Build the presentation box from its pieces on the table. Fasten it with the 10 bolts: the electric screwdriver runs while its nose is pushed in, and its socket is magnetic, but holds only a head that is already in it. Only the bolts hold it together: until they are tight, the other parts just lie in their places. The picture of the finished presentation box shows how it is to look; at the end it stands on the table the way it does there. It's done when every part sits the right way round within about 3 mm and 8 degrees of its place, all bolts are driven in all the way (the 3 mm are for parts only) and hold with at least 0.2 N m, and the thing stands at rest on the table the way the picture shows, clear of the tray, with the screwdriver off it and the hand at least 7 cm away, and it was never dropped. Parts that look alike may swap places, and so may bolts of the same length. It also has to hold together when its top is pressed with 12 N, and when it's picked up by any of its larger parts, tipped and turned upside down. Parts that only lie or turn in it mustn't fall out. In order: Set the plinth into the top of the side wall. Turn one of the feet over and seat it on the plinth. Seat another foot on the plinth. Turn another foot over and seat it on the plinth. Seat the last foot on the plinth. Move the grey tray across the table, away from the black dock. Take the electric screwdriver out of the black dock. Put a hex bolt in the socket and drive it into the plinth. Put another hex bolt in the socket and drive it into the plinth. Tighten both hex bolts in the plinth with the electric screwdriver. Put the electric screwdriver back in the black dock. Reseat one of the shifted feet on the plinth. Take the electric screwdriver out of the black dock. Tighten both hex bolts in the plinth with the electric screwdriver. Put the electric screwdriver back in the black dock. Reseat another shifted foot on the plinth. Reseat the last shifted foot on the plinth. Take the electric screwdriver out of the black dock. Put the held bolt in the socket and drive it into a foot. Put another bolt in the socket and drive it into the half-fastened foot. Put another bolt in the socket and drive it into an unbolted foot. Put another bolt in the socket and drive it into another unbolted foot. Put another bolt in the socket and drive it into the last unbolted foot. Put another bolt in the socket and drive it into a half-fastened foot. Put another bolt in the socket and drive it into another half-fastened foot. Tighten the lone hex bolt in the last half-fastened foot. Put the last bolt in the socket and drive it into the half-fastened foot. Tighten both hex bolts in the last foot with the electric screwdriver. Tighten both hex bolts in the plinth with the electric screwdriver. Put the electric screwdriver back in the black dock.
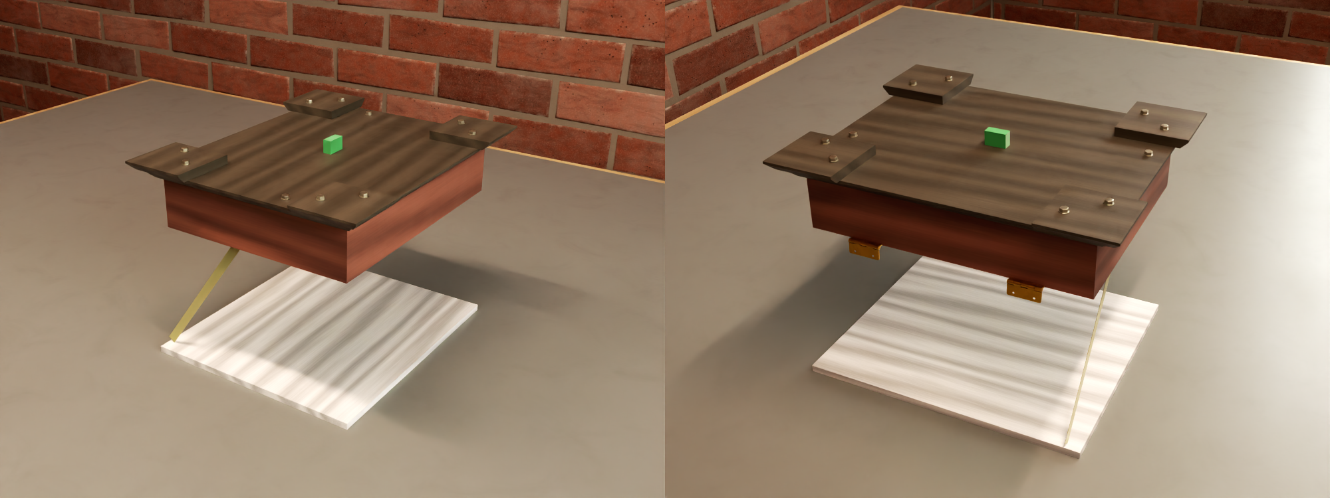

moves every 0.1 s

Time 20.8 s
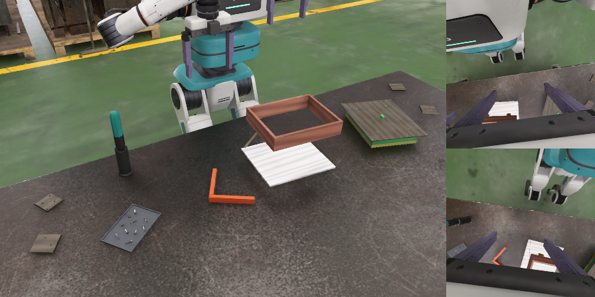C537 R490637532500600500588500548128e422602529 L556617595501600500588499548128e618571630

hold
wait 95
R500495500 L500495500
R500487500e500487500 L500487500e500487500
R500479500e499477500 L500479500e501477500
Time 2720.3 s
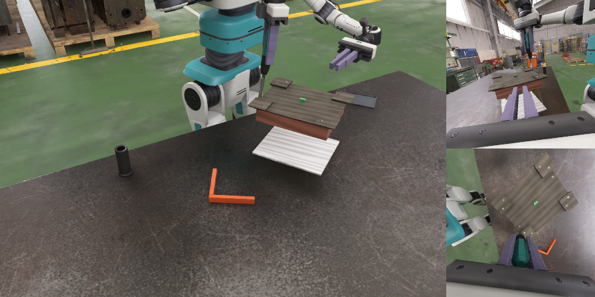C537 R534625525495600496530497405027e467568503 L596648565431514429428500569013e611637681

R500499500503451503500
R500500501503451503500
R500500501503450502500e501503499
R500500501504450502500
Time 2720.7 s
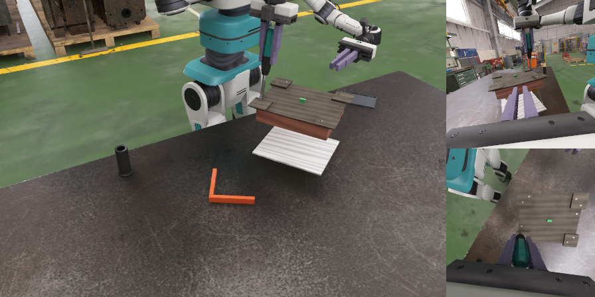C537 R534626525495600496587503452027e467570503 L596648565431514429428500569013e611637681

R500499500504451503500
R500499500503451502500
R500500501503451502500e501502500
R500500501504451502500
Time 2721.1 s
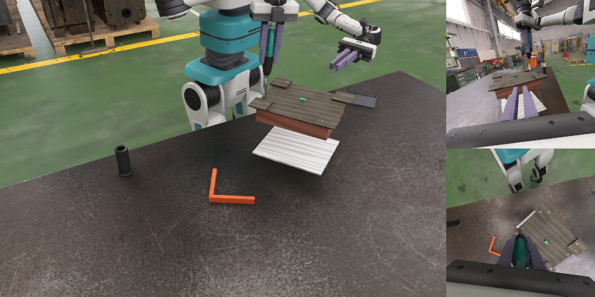C537 R534626526494600497597507525027e468572502 L596648565431514429428500569013e611637682

R500499501504450502500
R500500500504450502500
R500500500504451501500e502502499
R500499500504452501500
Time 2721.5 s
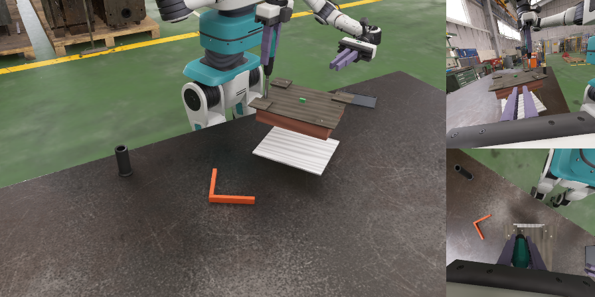C537 R534626526493600499553505585027e469575502 L596647565431514429428500569013e611637682

R500499501504454501500
R500500501503464501500
R500499501502477500500
R500499500501489500500
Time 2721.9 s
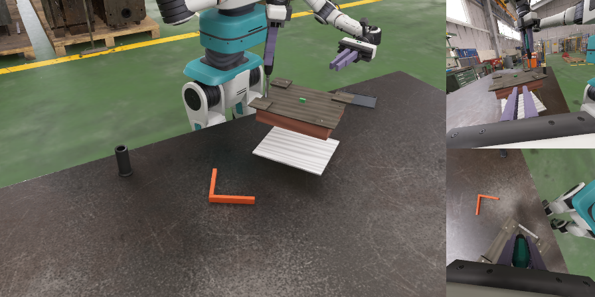C537 R534626526492600500501501600027e470576502 L596648565431514429428500569013e611637681

R500499499500496500500
hold
R500500500
hold
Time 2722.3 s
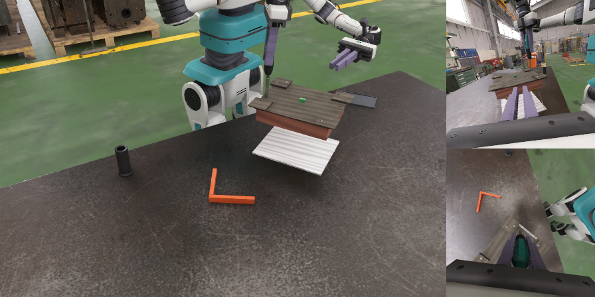C537 R534626526492600499497501600027e470576502 L596648565431514429428500569013e611637681

hold
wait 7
R500500499
R500501499500504500500
R500502500500516500500
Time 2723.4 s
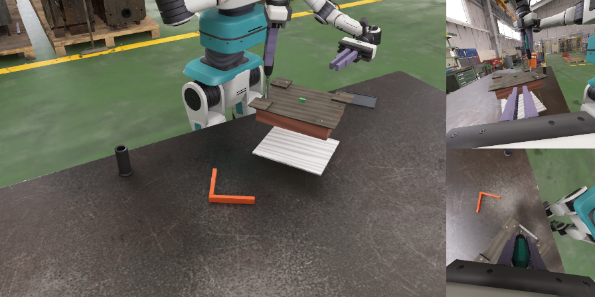C537 R534626526492600500500500600027e470577502 L596648565431514429428500569013e611637681

R500502501500527500500e497497500
R500502501500530500500
R500501501500531500500
R500501501500531500500
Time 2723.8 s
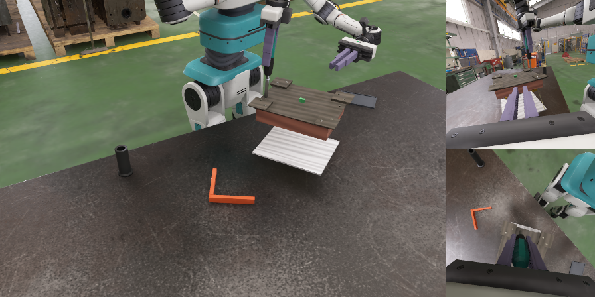C537 R534626526492600503542501591027e469576502 L596648565431514429428500569013e611637681

R500501500500531500500
R500501500500531500500
R501501499500531500500e493497501
R501501499500531500500
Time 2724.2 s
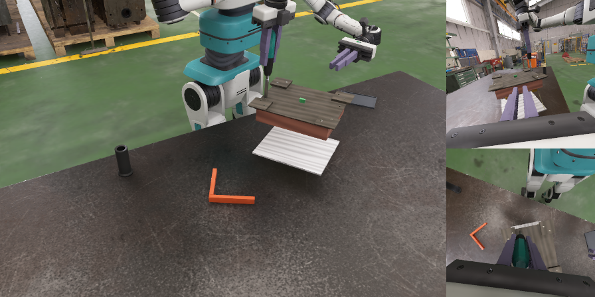C537 R534626526495600507579500561027e466575502 L596648565431514429428500569013e611637682

R502501499499531500500
R502501500499531500500
R501501501500531500500
R500501501500531499500
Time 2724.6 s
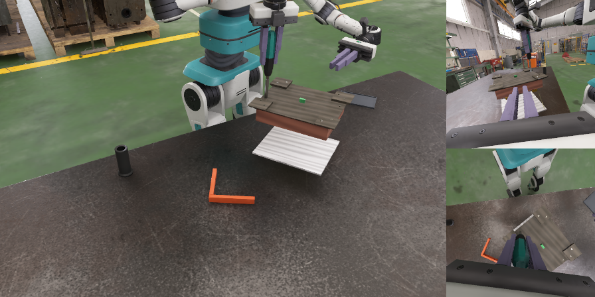C537 R535626526498600508599501517027e465575502 L596648565431514429428500569013e611637682

R500501501500531499500e492496501
R501501501500531500500
R501501500500527500500
R500501500500515500500
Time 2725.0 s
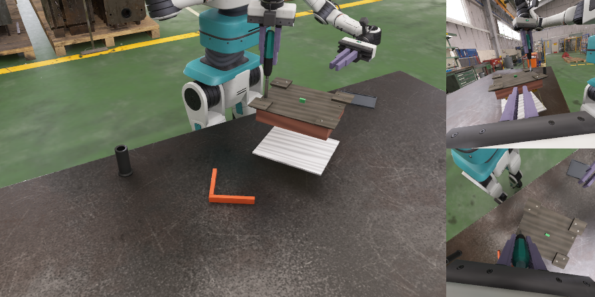C537 R535626526502600507596500472027e462574503 L596648565431514429428500569013e611637681

R500501500
hold
hold
hold
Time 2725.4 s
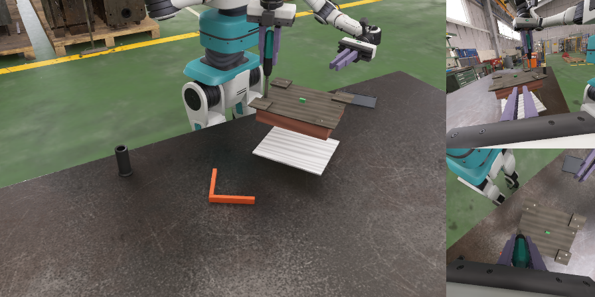C537 R535626526502600507595500468027e462574503 L596648565431514429428500569013e611637681

R500500500
R500499500
R500498500500498500500
R500496500500496500500
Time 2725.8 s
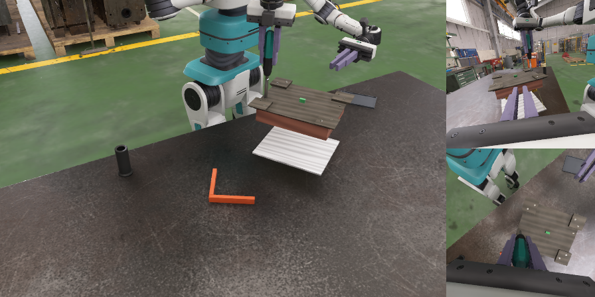C537 R535626526502600507595500469027e462574503 L596648565431514429428500569013e611637681

R500495500499489500500
R499497500499475499500
R499499500498463499500
R499500500498457500500e506500499
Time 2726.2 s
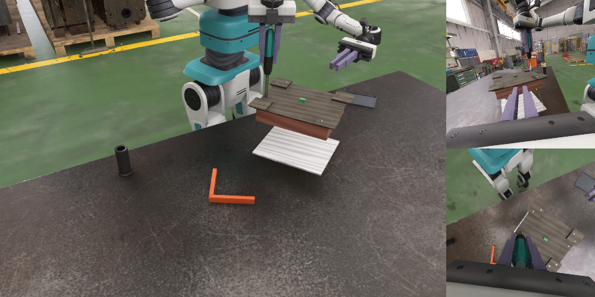C537 R534625526501600506600499504027e463574503 L596648565431514429428500569013e611637681

R499499500498455501500
R499499500499454501500
R500499500500453501500
R499499499500453501500e506500500
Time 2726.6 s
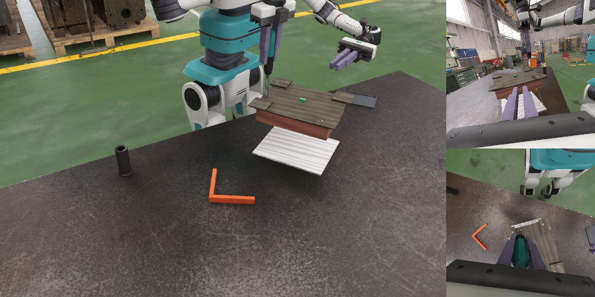C537 R534625526496600503574501568027e467575502 L596648565431514429428500569013e611637681

R499499500500454501500
R499499500500455501500
R500499500501462501500
R500500500501475502500
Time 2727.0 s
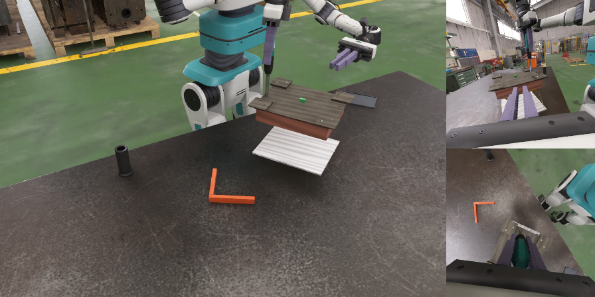C537 R534625526493600501517501599027e469576502 L596648565431514429428500569013e611637682

R500500500500487501500
R500500501500495500500
R500500500
hold
